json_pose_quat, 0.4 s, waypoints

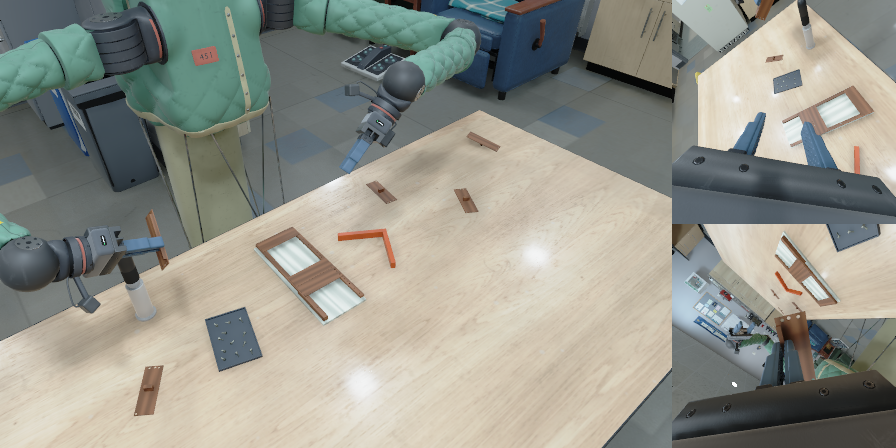R 652 -429 1052, -1 93 -36, -57 -30 -77, 4. L 718 -21 1081, 0 -74 -67, -72 47 -52, 51. Base. Camera 1422 -591 1693, -61 46 -65, 62 78 -2
{"right": {"position": [0.652, -0.429, 1.052], "rotation": [0.540, -0.788, 0.241, 0.172], "gripper": 0.004}, "left": {"position": [0.718, -0.021, 1.081], "rotation": [0.157, 0.356, -0.842, 0.374], "gripper": 0.051}, "base": [0.000, 0.000, 0.000]}

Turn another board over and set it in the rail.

{"right": {"position": [0.675, -0.347, 1.071], "rotation": [0.584, -0.639, 0.368, 0.340], "gripper": 0.000}, "left": {"position": [0.711, -0.060, 1.106], "rotation": [0.259, 0.455, -0.740, 0.423]}}
